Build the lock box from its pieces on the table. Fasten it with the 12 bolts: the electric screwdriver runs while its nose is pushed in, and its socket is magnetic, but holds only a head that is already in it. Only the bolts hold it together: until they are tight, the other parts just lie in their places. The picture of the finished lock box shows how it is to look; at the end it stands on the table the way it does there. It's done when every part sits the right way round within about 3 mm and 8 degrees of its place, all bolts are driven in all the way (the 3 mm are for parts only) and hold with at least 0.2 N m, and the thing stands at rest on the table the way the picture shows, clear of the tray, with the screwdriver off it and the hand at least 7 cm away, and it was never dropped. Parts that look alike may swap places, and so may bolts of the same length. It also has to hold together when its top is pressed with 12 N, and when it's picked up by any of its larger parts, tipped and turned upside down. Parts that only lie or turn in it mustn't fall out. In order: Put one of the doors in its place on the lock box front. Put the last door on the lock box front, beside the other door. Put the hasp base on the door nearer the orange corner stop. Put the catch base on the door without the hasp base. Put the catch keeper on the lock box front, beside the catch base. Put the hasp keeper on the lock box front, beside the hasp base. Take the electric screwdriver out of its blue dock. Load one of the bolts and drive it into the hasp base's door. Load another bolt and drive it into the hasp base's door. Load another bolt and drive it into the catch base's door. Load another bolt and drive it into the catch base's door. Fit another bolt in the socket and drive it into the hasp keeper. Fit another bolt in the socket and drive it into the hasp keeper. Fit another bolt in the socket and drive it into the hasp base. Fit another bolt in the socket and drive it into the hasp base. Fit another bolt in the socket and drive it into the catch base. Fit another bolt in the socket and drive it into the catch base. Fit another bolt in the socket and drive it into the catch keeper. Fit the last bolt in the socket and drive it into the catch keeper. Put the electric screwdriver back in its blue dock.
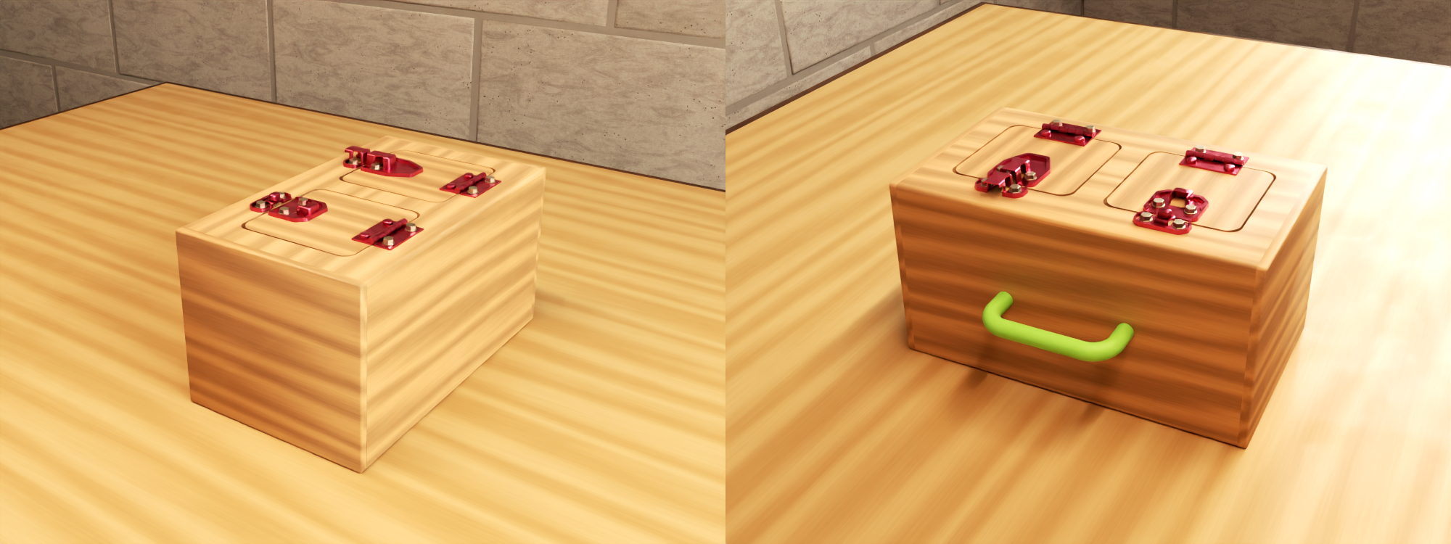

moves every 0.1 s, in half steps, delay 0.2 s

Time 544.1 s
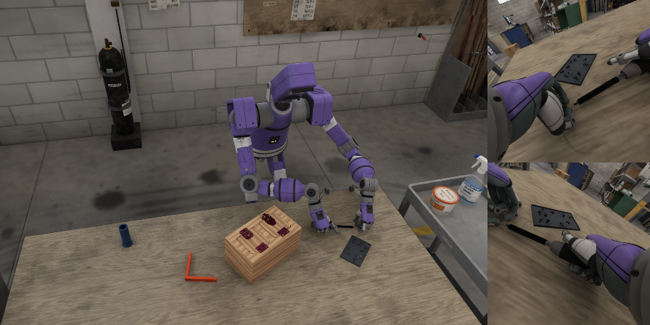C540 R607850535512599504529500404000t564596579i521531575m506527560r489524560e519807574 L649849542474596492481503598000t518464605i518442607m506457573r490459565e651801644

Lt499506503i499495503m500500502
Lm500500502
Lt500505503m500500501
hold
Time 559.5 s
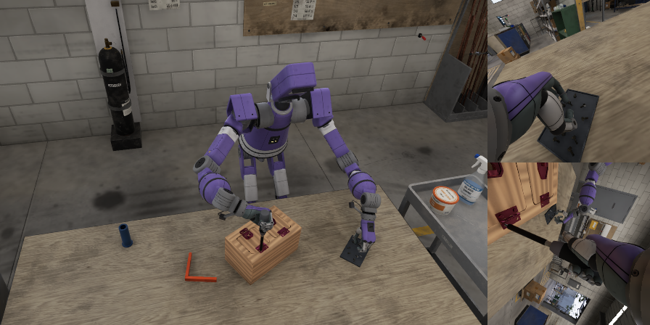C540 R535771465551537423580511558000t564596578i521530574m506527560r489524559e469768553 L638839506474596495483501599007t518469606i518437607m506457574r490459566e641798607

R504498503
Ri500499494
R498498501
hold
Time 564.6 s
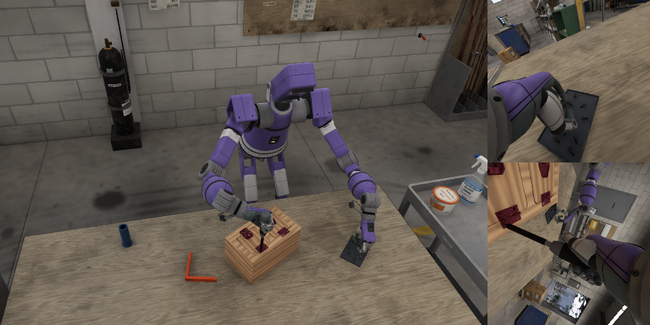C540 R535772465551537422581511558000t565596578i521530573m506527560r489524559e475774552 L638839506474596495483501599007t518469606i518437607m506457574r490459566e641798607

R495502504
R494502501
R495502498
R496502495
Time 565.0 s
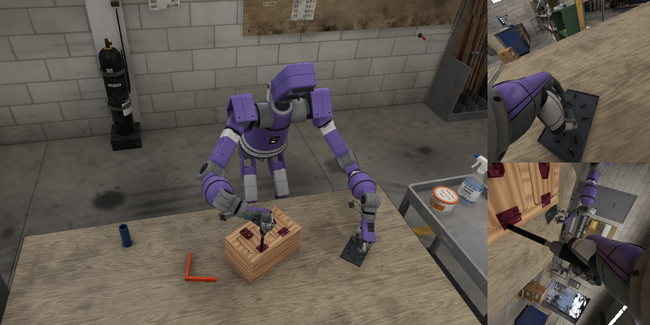C540 R535772466551537422581511558000t565596578i521530573m506527560r489524559e474774553 L638839506474596495483501599007t518469606i518437607m506457574r490459566e641798607

R499502494
R504500494
R505500497
R502500504
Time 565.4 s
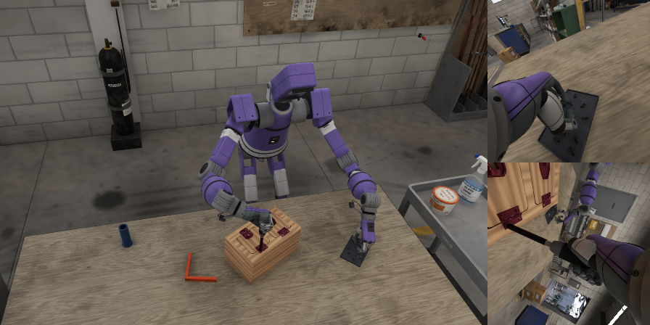C540 R535773465551538423581510558000t564596578i521530573m506527560r489524559e475774552 L638839506474596495483501599007t518469606i518437607m506457574r490459566e641798607

hold
hold
hold
hold
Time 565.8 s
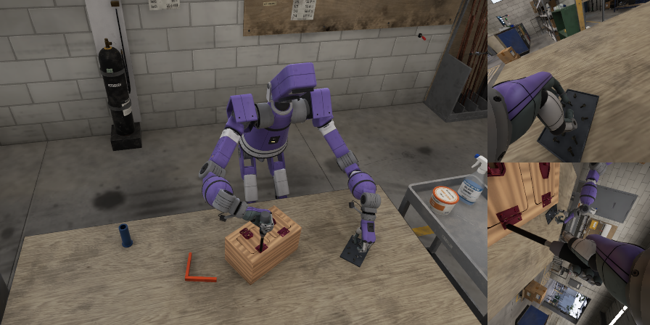C540 R535773465551537423581511558000t565596578i521530573m506527560r489524559e475774553 L638839506474596495483501599007t518469606i518437607m506457574r490459566e641798607

hold
Re543528498
hold
hold
hold
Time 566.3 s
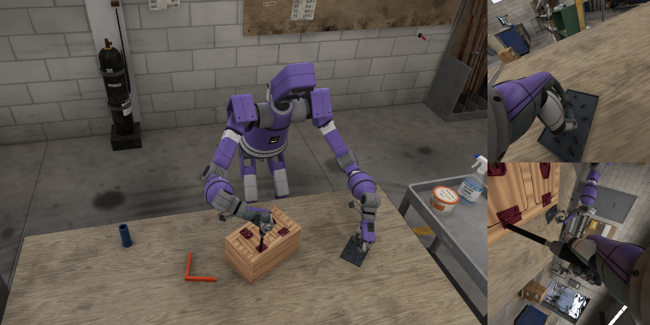C540 R535773465551537423580510558000t565596578i521530573m506527560r489524559e480778552 L638839506474596495483501599007t518469606i518437607m506457574r490459566e641798607

hold
hold
hold
hold
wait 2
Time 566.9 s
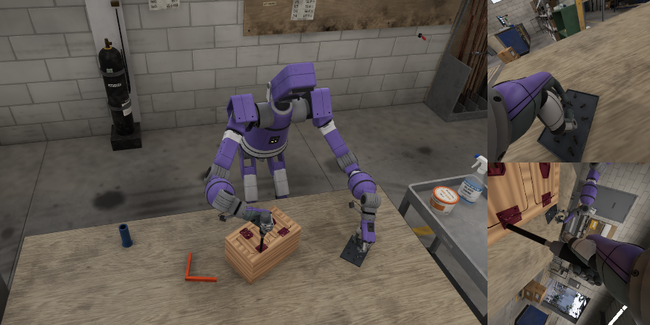C540 R535773465551537422581511558000t565596578i521530573m506527560r489524559e480778552 L638839506474596495483501599007t518469606i518437607m506457574r490459566e641798607

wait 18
R503500501
hold
R501500502
R499500503
R496500502
R496502500500500500500
R497502499
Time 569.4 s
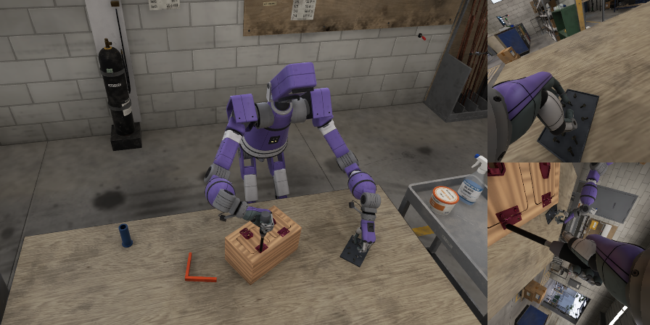C540 R535773465551537422581511558000t565596578i521530573m506527560r489524559e480778552 L638839506474596495483501599007t518469606i518437607m506457574r490459566e641798607

R499500498
R501500497
R503500496
R504500500
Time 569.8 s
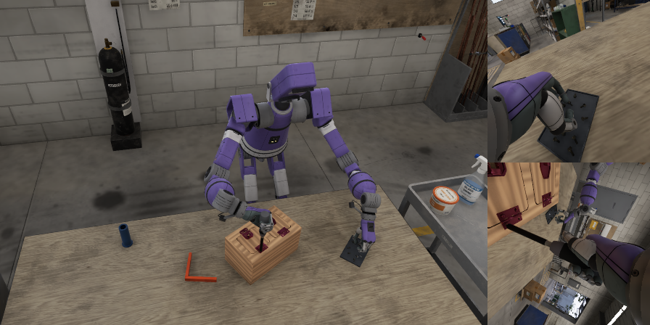C540 R535773465551537422581511558000t565596578i521530573m506527560r489524559e480778552 L638839506474596495483501599007t518469606i518437607m506457574r490459566e641798607

R504500503
R502500504
R497498504
hold
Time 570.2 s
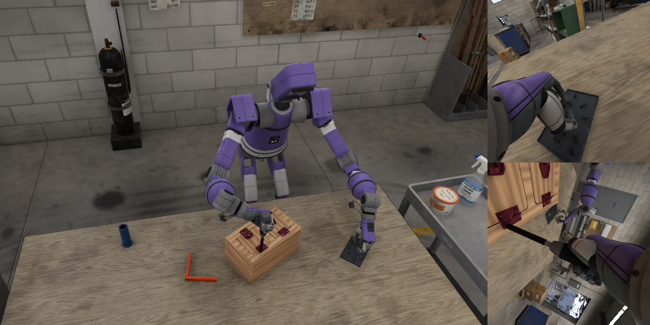C540 R535773465551537422581511558000t565596578i521530573m506527560r489524559e480778552 L638839506474596495483501599007t518469606i518437607m506457574r490459566e641798607

R496500502
R495500498
R496500495
R500500496
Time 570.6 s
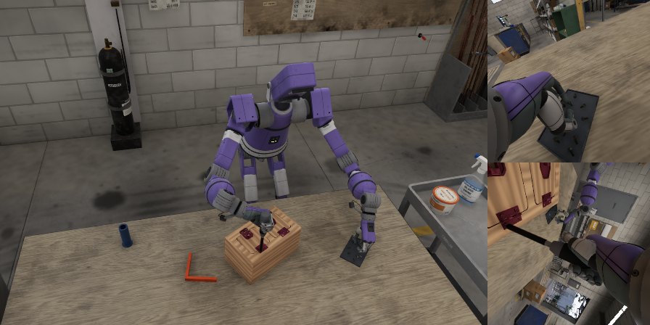C540 R535773465551537422581511558000t565596578i521530573m506527560r489524559e480778553 L638839506474596495483501599007t518469606i518437607m506457574r490459566e641798607

hold
R503500501
hold
R501500502
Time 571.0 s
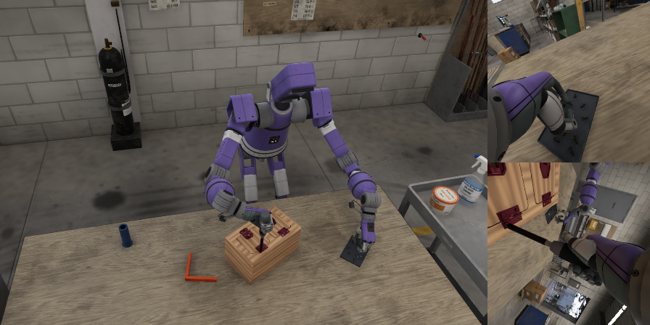C540 R535773465551537422581510558000t564596578i521530573m506527560r489524559e480778552 L638839506474596495483501599007t518469606i518437607m506457574r490459566e641798607

hold
hold
hold
Re519510498
hold
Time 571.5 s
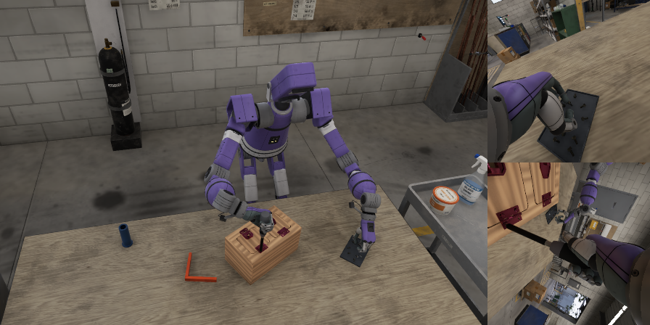C540 R535773465551537422581511558000t565596578i521530573m506527560r489524559e480778552 L638839506474596495483501599007t518469606i518437607m506457574r490459566e641798607

hold
hold
hold
hold
hold
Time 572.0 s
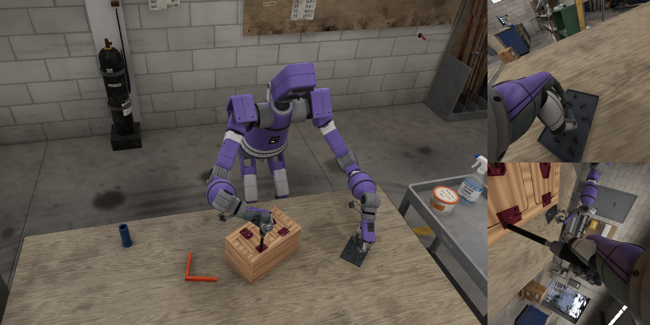C540 R535773465551537422581511558000t565596578i521530573m506527560r489524559e483779552 L638839506474596495483501599007t518469606i518437607m506457574r490459566e641798607

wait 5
R500504500
R500506500
R500508500
R500508500
R500508500
R500508500
R500510500497500499500
hold
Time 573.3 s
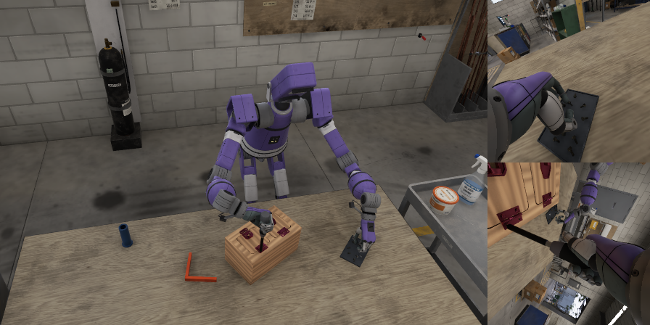C540 R535773465551537422581511558000t565596578i521530573m506527560r489524559e483779552 L638839506474596495483501599007t518469606i518437607m506457574r490459566e641798607

hold
hold
R501510497
hold
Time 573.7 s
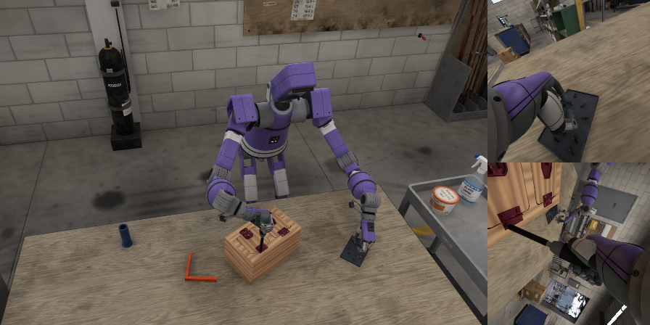C540 R535773465551536422581511558000t565596578i521530573m506527560r489524559e482780553 L638839506474596495483501599007t518469606i518437607m506457574r490459566e641798607

R499508498
hold
R499508498
hold
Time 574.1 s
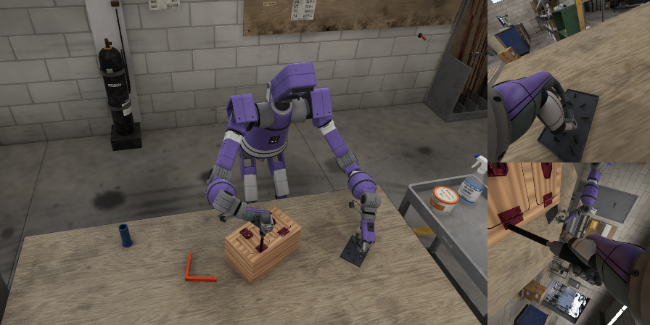C540 R535774465551537422581511558000t565596578i521530573m506527560r489524559e483780552 L638839506474596495483501599007t518469606i518437607m506457574r490459566e641798607

hold
R502510499
hold
R499508498
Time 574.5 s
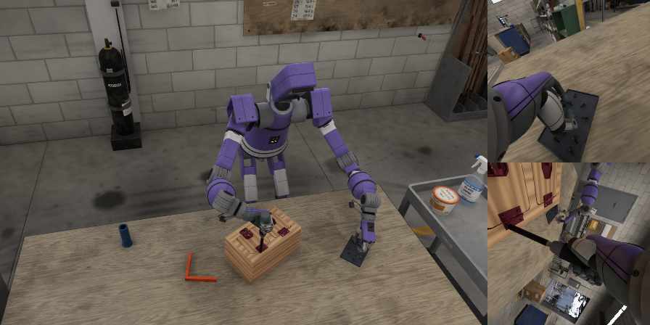C540 R535774465551537422581511558000t565596578i521530573m506527560r489524559e483780553 L638839506474596495483501599007t518469606i518437607m506457574r490459566e641798607

R499508498
hold
hold
hold
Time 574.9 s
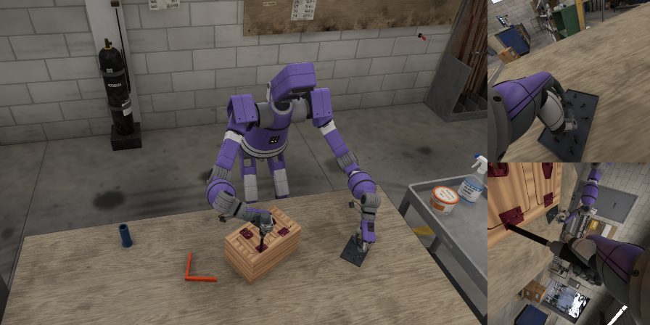C540 R535774465551537422581511558000t565596578i521530573m506527560r489524559e483780553 L638839506474596495483501599007t518469606i518437607m506457574r490459566e641798607

R499510498
hold
hold
R502508499
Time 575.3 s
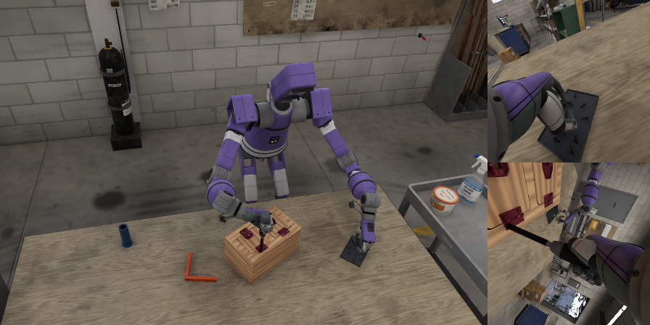C540 R535774465551537422581511558000t565596578i521530573m506527560r489524559e483780553 L638839506474596495483501599007t518469606i518437607m506457574r490459566e641798607

hold
hold
R499510498
hold
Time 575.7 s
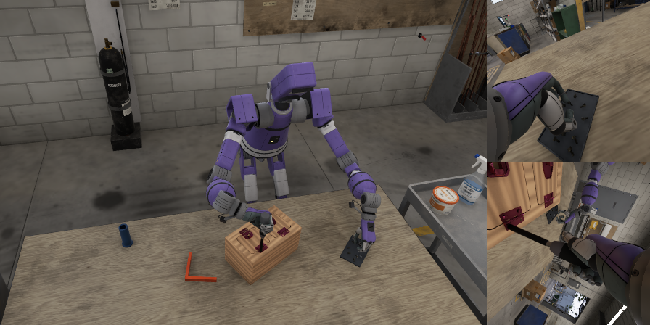C540 R535774465551537422581511558000t565596578i521530573m505527561r489524559e483780553 L638839506474596495483501599007t518469606i518437607m506457574r490459566e641798607

Rm500504498
hold
hold
hold
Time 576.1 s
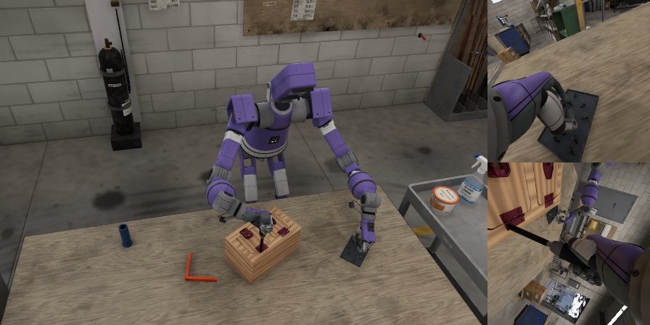C540 R535775465551537422581511558000t565596579i521530573m506527561r489524559e483780553 L638839506474596495483501599007t518469606i518437607m506457574r490459566e641798607

Re512512503
hold
hold
hold
hold
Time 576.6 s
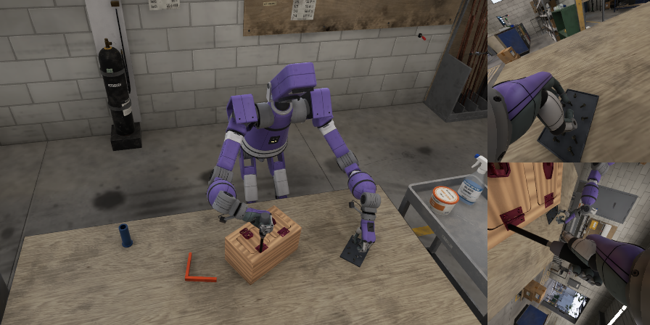C540 R535775465551537422581511558000t565596579i521530573m506527561r489524559e484781553 L638839506474596494483501599007t518469606i518437607m506457574r490459566e641798607

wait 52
R500506500r500503494
R500502500i501500495m499503499r500503495
R500496500500500500500i501500496
R500488500
R498480501500500500500i500500497r500503495
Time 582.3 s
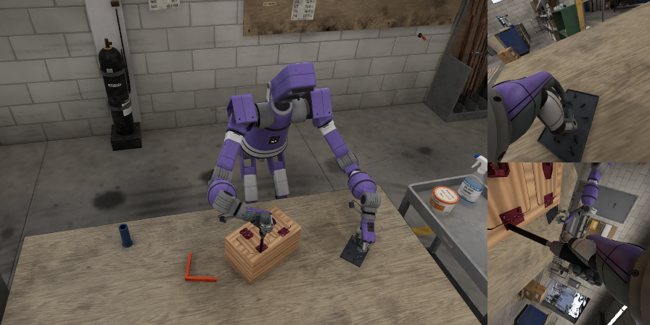C540 R535774465551537422581511558000t565596579i521530574m506527561r489524560e484780552 L638839506474596495483501599007t518469606i518437607m506457574r490459566e641798607

R497464504500500500500
R497462504r500502495
R500472500m500502499
R502482499
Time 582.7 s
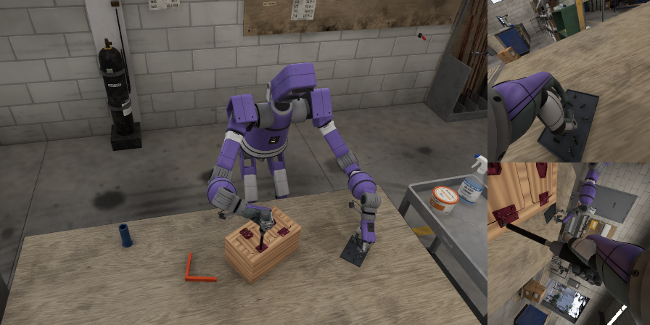C540 R535768466551537422581511558000t565596579i521530574m506527561r489524560e484778551 L638839506474596495483501599007t518469606i518437607m506457574r490459566e641798607

hold
hold
hold
hold
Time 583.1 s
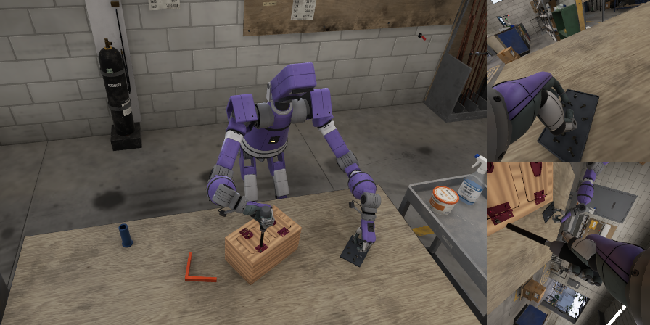C540 R535766466551537422581511558000t565596579i521530574m506527561r489524560e484777550 L638839506474596495483501599007t518469606i518437607m506457574r490459566e641798607

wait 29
L495504498
L489508494500498500500
L481516491500496500500
L475522489500496500500
L475524489500496500500
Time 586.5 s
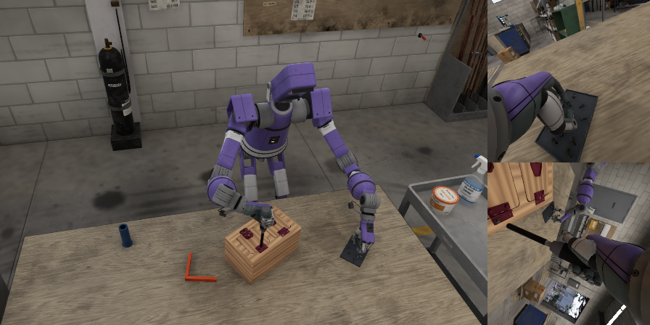C540 R535766466551537422581511558000t565596579i521530574m506527561r489524560e484777550 L637840505474596494482501598007t518469606i518437607m506457574r490459566e640799606

L481524491
L489520496
L496516500
L498512501
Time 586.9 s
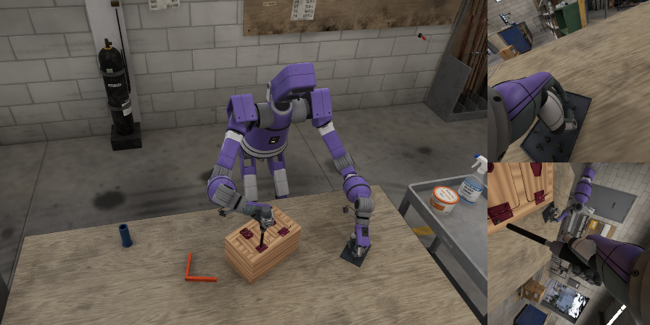C540 R535766466551537422581511558000t565596579i521530574m506527561r489524560e484777550 L632845503474596494480501598007t518469606i518437607m506457574r490459566e636800605

hold
L500502500
hold
L500500500
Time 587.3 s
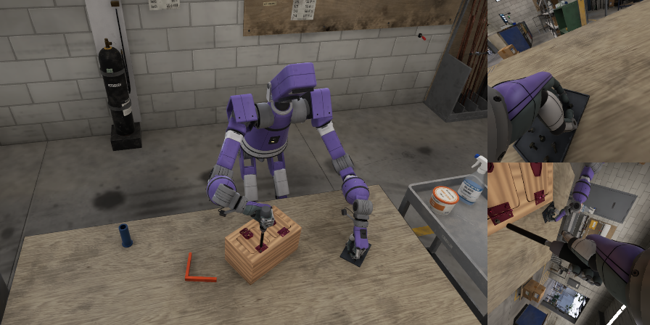C540 R535766466551537422581511558000t565596579i521530574m506527561r489524560e484777550 L632847503474596494480501598007t518469606i518437607m506457574r490459566e636800605

hold
L500500500500498500500
hold
L500502500
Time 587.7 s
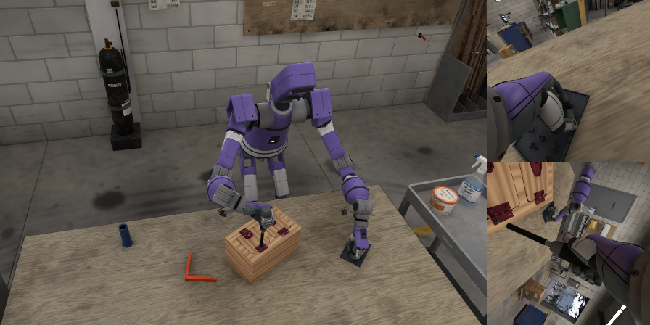C540 R535766466551537422581511558000t565596579i521530574m506527561r489524560e484777550 L632847503474596494480501598007t518469606i518437607m506457574r490459566e636800605

hold
L500502500
L500504500
hold
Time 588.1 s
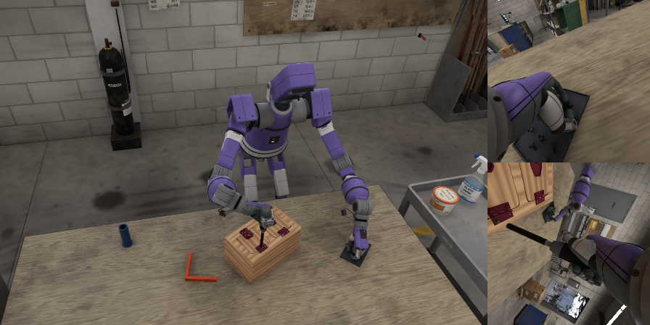C540 R535766466551537422581511558000t565596579i521530574m506527561r489524560e484777550 L632848503474596493479501598007t518469606i518437607m506457574r490459566e636801605

L501504502
Lt499500500
hold
hold
hold
Lt499501501
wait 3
